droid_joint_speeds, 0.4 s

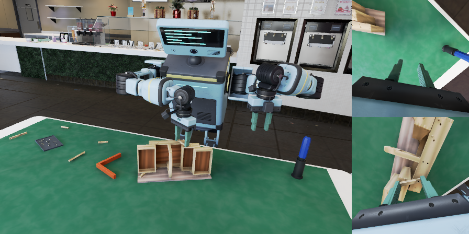R joints 125 6 -90 87 94 -90 -64, 479 45 911, 0 -1 -100, -56 -83 0, 52. L joints 139 64 -88 108 103 -105 67, 462 350 1022, 0 0 -100, -37 93 0, 40. Torso joints 360. Base. Camera 1344 276 1386, -89 -27 -38, -30 95 3

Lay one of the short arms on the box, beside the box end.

[-0.01, 0.00, -0.01, 0.00, -0.01, 0.01, 0.00, 0.61, 0.00, 0.00, 0.00, 0.00, 0.00, 0.00, 0.00, 0.63, 0.000, 0.000, 0.000, 0.000]
